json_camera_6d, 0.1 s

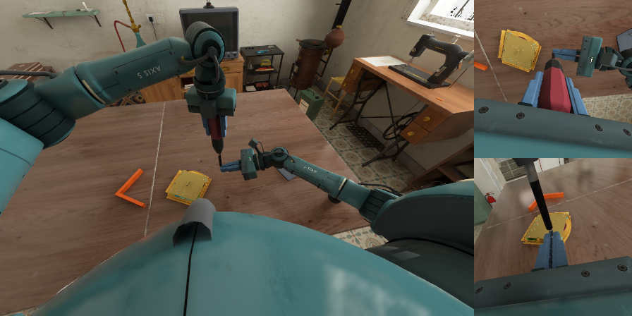R -50 39 600, -96 19 20, -2 -77 64, 2. L -60 -77 455, 0 63 77, 99 11 -9, 33. Base. Camera 583, 0 -63 -77
{"right": {"position": [-0.050, 0.039, 0.600], "rotation": [-0.274, -0.607, -0.746, -0.020, -0.772, 0.635], "gripper": 0.002}, "left": {"position": [-0.060, -0.077, 0.455], "rotation": [0.146, -0.766, 0.626, 0.989, 0.115, -0.090], "gripper": 0.033}, "base": [0.000, 0.000, 0.000]}

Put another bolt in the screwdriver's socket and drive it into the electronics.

{"right": {"position": [-0.050, 0.039, 0.600], "rotation": [-0.274, -0.606, -0.746, -0.020, -0.772, 0.635], "gripper": 0.000}, "left": {"position": [-0.060, -0.075, 0.456], "rotation": [0.146, -0.767, 0.625, 0.989, 0.115, -0.089], "gripper": 0.000}, "base": [0.000, 0.000, 0.000]}
